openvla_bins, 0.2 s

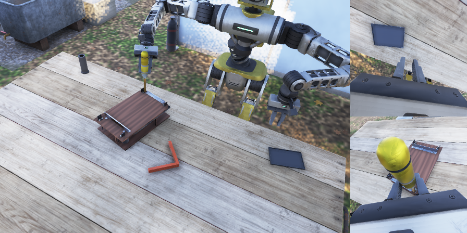R -146 -218 1239, -6 99 -15, -100 -7 -3, 33. L 415 23 1073, -6 72 69, -96 -23 16, 20. Base. Camera 921, 6 -71 -70

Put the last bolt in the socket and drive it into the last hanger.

128 126 126 129 128 128 55 128 128 128 128 128 128 47 128 128 128
